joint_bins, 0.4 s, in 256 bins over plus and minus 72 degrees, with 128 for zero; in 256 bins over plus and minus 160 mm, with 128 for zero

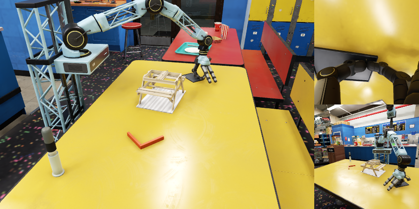R joints -29 67 -1 62 -6 58 76, 802 361 9, -6 -16 -98, 72 -69 7, 0, tips 0 -13 158, 30 124 157, 0 10 161, -30 124 157. Torso joints 509. Base. Camera 729 -1325 729, -13 86 -49, 99 14 -1

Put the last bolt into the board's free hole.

128 126 128 129 128 129 128 0 128 128 128 128 125 130 128 128 128 128 125 131 128 128 128 128
